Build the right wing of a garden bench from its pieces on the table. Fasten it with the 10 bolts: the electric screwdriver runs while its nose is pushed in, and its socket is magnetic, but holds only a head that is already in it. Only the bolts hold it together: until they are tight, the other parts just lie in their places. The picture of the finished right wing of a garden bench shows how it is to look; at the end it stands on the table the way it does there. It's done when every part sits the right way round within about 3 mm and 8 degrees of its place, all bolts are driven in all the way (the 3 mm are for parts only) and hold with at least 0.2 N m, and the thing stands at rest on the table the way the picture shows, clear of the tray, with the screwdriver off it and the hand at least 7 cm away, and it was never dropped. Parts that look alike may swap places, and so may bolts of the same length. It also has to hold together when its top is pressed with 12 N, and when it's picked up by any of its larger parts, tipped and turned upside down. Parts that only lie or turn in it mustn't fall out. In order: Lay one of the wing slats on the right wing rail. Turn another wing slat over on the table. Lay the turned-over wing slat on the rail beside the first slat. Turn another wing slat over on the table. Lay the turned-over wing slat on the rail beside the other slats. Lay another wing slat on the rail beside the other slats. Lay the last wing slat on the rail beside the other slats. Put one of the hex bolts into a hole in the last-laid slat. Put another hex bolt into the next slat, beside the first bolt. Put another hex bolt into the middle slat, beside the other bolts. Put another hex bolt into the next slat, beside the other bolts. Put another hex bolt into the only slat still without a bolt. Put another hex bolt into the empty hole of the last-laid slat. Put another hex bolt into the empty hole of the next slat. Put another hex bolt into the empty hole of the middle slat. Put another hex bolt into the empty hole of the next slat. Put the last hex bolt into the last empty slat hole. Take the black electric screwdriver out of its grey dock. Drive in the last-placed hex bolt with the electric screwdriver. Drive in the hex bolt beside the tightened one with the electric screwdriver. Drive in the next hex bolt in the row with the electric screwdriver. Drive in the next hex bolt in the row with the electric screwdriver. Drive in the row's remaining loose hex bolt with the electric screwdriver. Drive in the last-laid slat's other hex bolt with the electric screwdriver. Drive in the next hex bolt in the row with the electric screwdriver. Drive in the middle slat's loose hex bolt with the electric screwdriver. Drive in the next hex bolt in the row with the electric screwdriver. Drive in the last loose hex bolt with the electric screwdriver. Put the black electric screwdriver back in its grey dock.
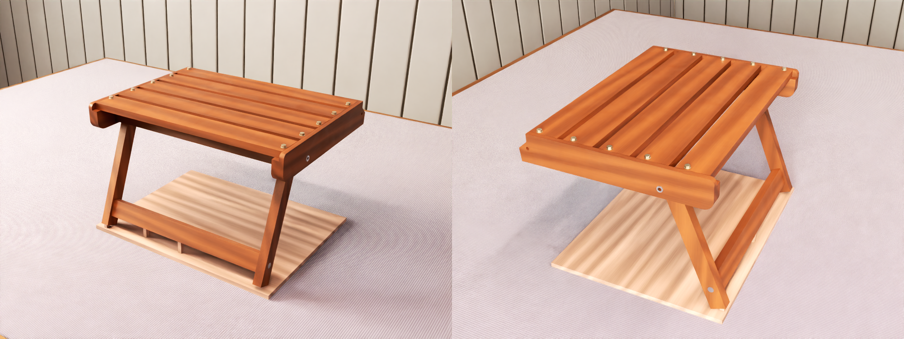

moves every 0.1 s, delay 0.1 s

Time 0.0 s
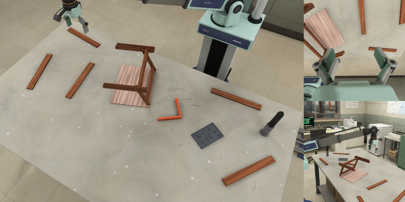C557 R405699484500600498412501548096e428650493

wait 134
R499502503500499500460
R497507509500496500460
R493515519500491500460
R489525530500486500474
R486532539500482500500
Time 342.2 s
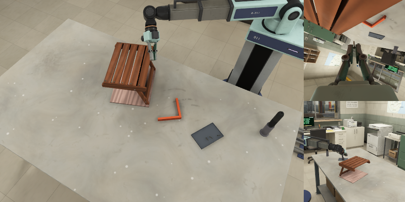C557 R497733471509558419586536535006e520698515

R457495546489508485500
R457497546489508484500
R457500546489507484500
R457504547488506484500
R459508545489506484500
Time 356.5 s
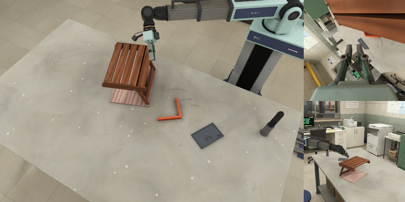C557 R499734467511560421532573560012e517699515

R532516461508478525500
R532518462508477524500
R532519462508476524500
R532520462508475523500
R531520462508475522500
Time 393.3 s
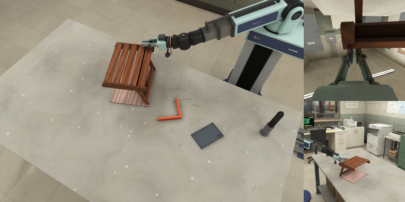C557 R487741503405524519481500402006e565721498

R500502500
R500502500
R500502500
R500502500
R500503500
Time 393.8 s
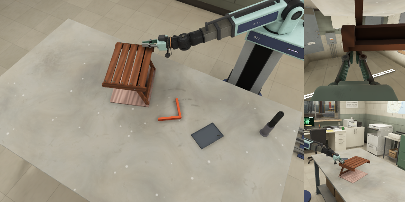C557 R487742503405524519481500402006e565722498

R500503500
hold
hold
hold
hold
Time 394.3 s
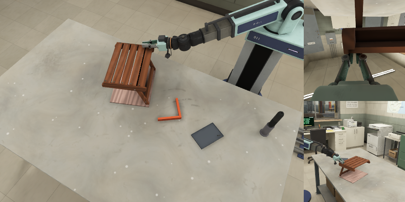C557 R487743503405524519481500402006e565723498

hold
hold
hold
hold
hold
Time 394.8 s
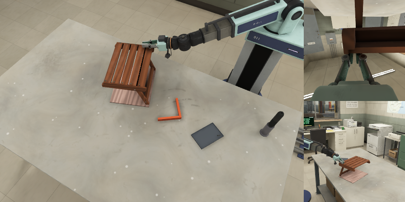C557 R487743503405524519481500402006e565723498

R500501500500500500514
R500501500500500500506
hold
hold
hold
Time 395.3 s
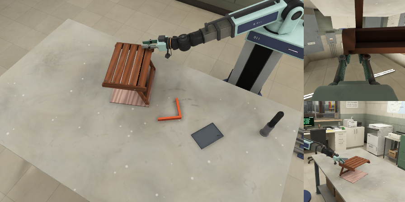C557 R487743503405524519481500402021e565723498

hold
hold
hold
hold
hold
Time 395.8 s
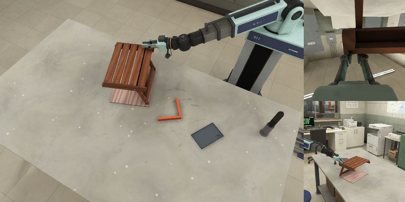C557 R487743503405524519481500402012e565723498

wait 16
R500498500
R500491499
R502485497500500499500
R510482487500500496500
R520484476501499492500
R531490465501499488500
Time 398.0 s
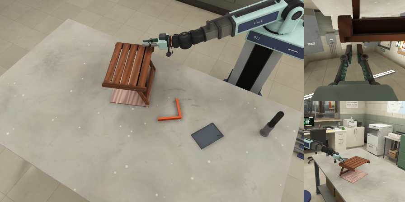C557 R489738501405526519481500402012e566719497

R537497459501499485500
R540504454501498483500
R541508451501498483500
R540512451501497483500
R538514452500497484500
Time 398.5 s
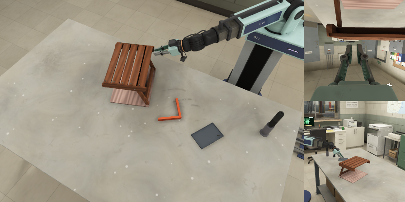C557 R506738481414548517484506401012e577708483

R537515453500497484500
R537516452500498484500
R537518453501498484500
R538520453501497484500
R538521454500497484500
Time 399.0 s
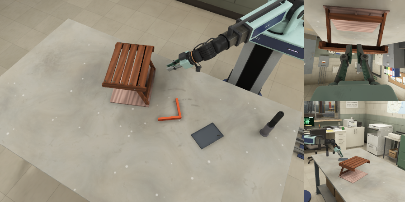C557 R524745460427567514491510401012e585704467

R538521453500497484500
R537522454500497485500
R537524454500497485500
R537524455500497485500
R537524455500497484500
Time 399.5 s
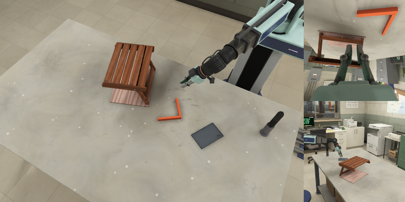C557 R541755439444582511499512401012e591705450

R536524454499496484500
R536524454499496484500
R536523453499496485500
R537523453499496484500
R537523453499496484500
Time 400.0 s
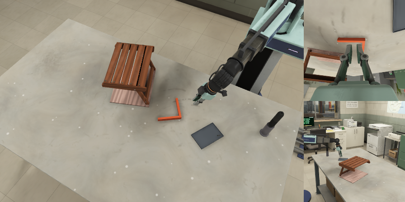C557 R558765418465593507508511401012e594709434

R537523453498496484500
R536523453498496484500
R536524454498496484500
R535524456498496484500
R532524460498496485500
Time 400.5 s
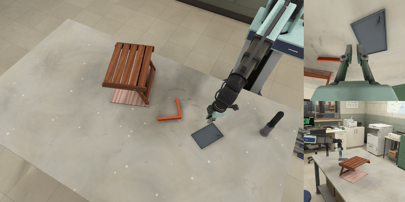C557 R575776397488599504517506402012e596714416

R527524467498497488500
R520524475498498491500
R512521485498499494500
R505517493499499497500
R501509498
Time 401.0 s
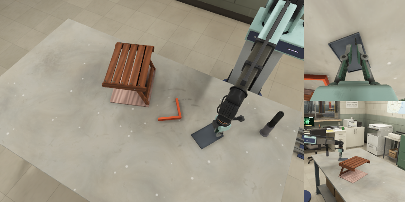C557 R585786385503600501521500402012e597723404

R500504499
hold
hold
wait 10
R501504500
R501507500500499500500
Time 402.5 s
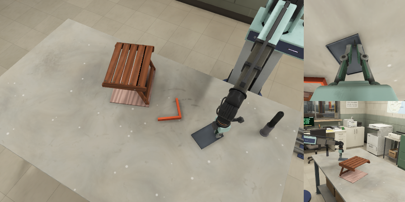C557 R585787384504600501522500402012e597725404

R501506500500500500500
R500503501500502500500
R500500501500503500500
R500500501500504500500
R499500501500504500500
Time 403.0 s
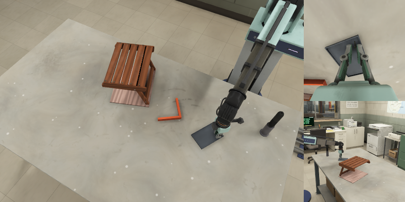C557 R586789384504600501520500402012e597727404

R499500501500504500500
R499500502500503500500
R500500502500503500500
R500500502500504500500
R500500501500504500500
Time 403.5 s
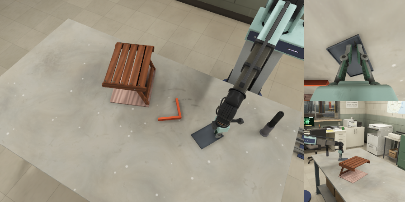C557 R585789385504600501514500401012e597727404

R499501501500503500500
R500503501500502500500
hold
hold
R500500499500500500497
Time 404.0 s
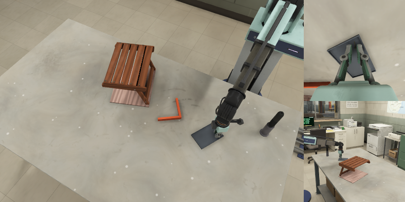C557 R585790386504600500510500401012e596727405

hold
R500500500500500500488
R500500500
hold
hold
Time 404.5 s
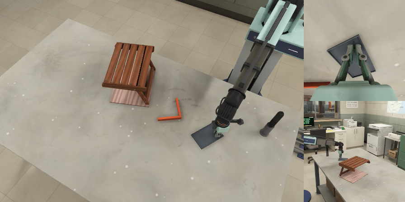C557 R585790385504600500510500401006e597727405

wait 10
R499496501
R499488502
R494479508501501503500
R487472520502503506500
R477470532504504510500
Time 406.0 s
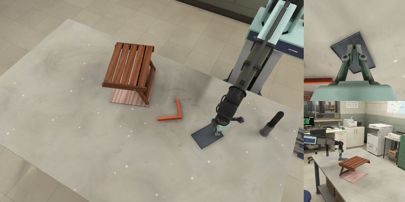C557 R584785387502600501510501400006e596724406

R469470542505505513500
R464474547505506515500
R463476548505506516500
R464477548506506516500
R465477548506506517500
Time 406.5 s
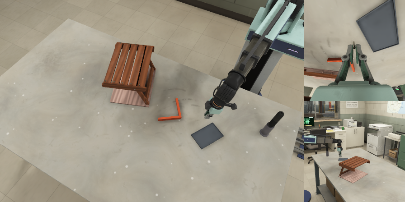C557 R570773406482598508500508400006e595714419

R465477549505505517500
R466476549505505517500
R465476548504505517500
R465477547504506517500
R464478548504506517500
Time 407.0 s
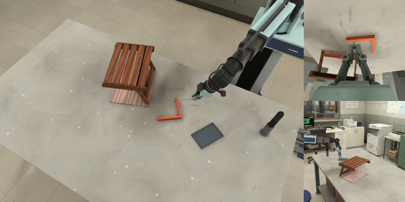C557 R554762428459590518489514402006e594709434

R465478548504505518500
R464477549504505518500
R464476548503504518500
R464476548503504517500
R464476547503504518500
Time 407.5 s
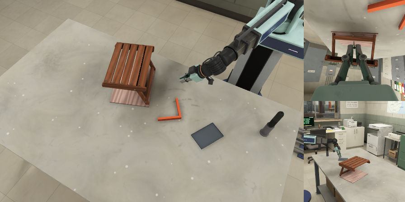C557 R537752450439575526477515404006e591707449

R464476547502504518500
R465477547502504518500
R465479548502504518500
R464481548502503518500
R463483548502503518500
